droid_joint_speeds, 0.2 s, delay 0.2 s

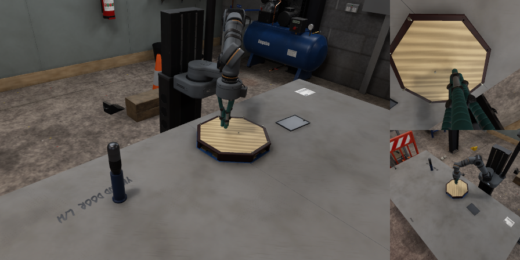R joints -22 69 27 93 -20 71 -66, 465 -216 87, -1 1 -100, -1 -100 -1, 6. Torso joints 610. Base. Camera 1183 -1043 715, -63 58 -52, 66 75 4

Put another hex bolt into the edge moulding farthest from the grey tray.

[0.45, -0.14, 0.32, -0.60, -0.13, 0.38, -0.18, 0.95, -0.010, 0.000, 0.000, 0.00]
